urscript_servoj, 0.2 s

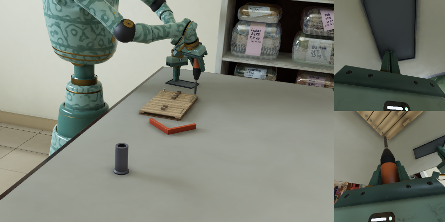R joints 57 10 -62 71 76 -78 11, 553 23 153, 23 41 -88, -87 49 0, 37. L joints 53 48 -89 93 79 -75 -143, 391 271 15, 0 0 -100, -60 -80 0, 2. Torso joints 399. Base. Camera 902 -1881 643, -23 91 -34, 96 27 6
servoj([0.9887, 0.1699, -1.0853, 1.2308, 1.3252, -1.3664, 0.1898]) # right
rq_move(169) # right
servoj([0.9186, 0.8410, -1.5456, 1.6296, 1.3753, -1.3011, -2.5013]) # left
rq_move(251) # left
set_torso([0.399])
set_base([0.000, 0.000, 0.0000])

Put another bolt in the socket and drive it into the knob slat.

servoj([0.9790, 0.1669, -1.0868, 1.2185, 1.3147, -1.3488, 0.1752]) # right
rq_move(255) # right
servoj([0.9164, 0.8366, -1.5474, 1.6205, 1.3778, -1.3007, -2.5060]) # left
rq_move(246) # left
set_base([0.000, 0.000, 0.0001])
